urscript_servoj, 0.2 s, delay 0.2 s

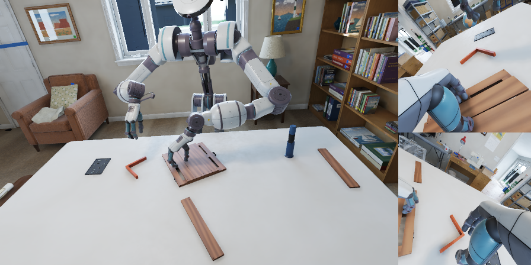R joints 31 53 -26 133 29 -84 48, 556 -253 176, 0 0 -100, 100 0 0, 47, tips 21 24 153, 30 91 154, 6 91 154. L joints 65 40 -76 110 39 -54 27, 593 1 39, -2 1 -100, -70 71 2, 45, tips 21 -25 153, 30 -90 155, 6 -91 155. Torso joints 515. Base. Camera 1489 433 760, -83 -28 -49, -28 96 -9
servoj([0.5484, 0.9184, -0.4460, 2.3201, 0.5063, -1.4593, 0.8321]) # right
rq_move(155) # right
set_thumb([0.021, 0.024, 0.153]) # right
set_index([0.030, 0.091, 0.154]) # right
set_middle([0.006, 0.091, 0.154]) # right
servoj([1.1267, 0.6940, -1.3192, 1.9272, 0.6879, -0.9482, 0.4740]) # left
rq_move(158) # left
set_thumb([0.021, -0.025, 0.153]) # left
set_index([0.030, -0.090, 0.155]) # left
set_middle([0.006, -0.091, 0.155]) # left
set_torso([0.515])
set_base([0.000, 0.000, 0.0000])

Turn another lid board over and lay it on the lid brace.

servoj([0.5490, 0.9188, -0.4453, 2.3197, 0.5074, -1.4590, 0.8317]) # right
set_thumb([0.021, 0.025, 0.153]) # right
set_index([0.030, 0.092, 0.154]) # right
servoj([1.1811, 0.6754, -1.3627, 1.9044, 0.7626, -0.9724, 0.3972]) # left
rq_move(154) # left
set_thumb([0.022, -0.024, 0.153]) # left
set_index([0.030, -0.091, 0.155]) # left
set_base([0.000, 0.000, 0.0001])
